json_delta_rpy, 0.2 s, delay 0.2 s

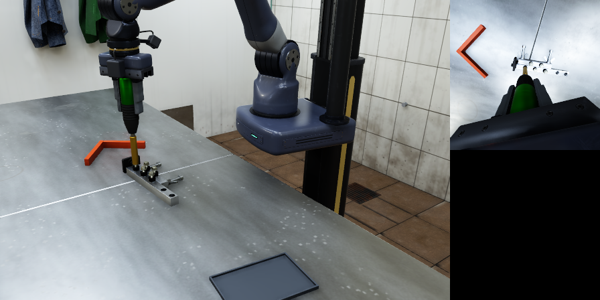R 553 202 942, -1 -1 -100, -69 73 0, 36. Base. Camera 699 1122 1218, -35 -85 -39, -92 38 0

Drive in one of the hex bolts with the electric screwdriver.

{"arm": {"grip": 0.00}}
